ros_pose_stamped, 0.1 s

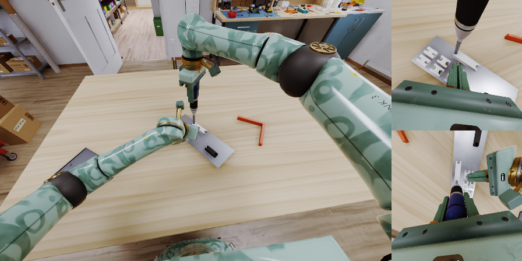R 622 -54 180, 1 0 -100, -83 55 -1, 33. L 569 -33 54, 62 -33 -71, -48 -88 -1, 2. Base. Camera 180 -9 520, 62 -8 -78, -12 -99 0
right_pose: {position: {x: 0.6219, y: -0.0539, z: 0.1798}, orientation: {x: -0.474, y: 0.880, z: -0.002, w: 0.004}}
right_gripper: {position: 0.0330}
left_pose: {position: {x: 0.5685, y: -0.0333, z: 0.0543}, orientation: {x: 0.896, y: -0.228, z: 0.369, w: 0.091}}
left_gripper: {position: 0.0018}
base: {forward: 0.0000, left: 0.0000, turn_left: 0.000}

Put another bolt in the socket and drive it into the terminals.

right_pose: {position: {x: 0.6216, y: -0.0538, z: 0.1810}, orientation: {x: -0.474, y: 0.881, z: -0.003, w: 0.003}}
right_gripper: {position: 0.0230}
left_pose: {position: {x: 0.5693, y: -0.0397, z: 0.0519}, orientation: {x: 0.896, y: -0.226, z: 0.369, w: 0.094}}
left_gripper: {position: 0.0000}
base: {forward: 0.0000, left: 0.0002, turn_left: 0.000}
